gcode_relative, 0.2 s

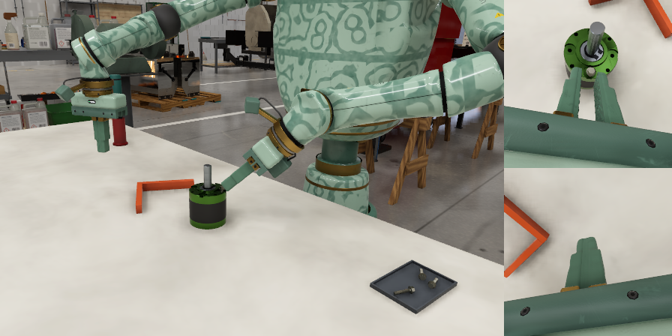R 545 -274 102, 0 0 -100, 52 -86 0, 0. L 446 60 91, 39 -61 -69, -87 -49 -6, 16. Base. Camera 915 600 367, -66 -68 -33, -73 69 3

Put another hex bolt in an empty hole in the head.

T2 G91 G1 X-4.0 Y21.7 Z9.5 A6.4 B-7.3 C-2.4 S34.4
